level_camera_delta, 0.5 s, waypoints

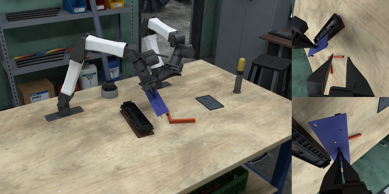R 43 714 1339, 44 87 -23, 89 -40 22, 5. L 82 700 1502, -35 78 -52, 25 62 75, 42. Camera 853, 0 48 88, 100 0 0

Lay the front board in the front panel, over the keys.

R430497495476489535495 L474515577517518452500
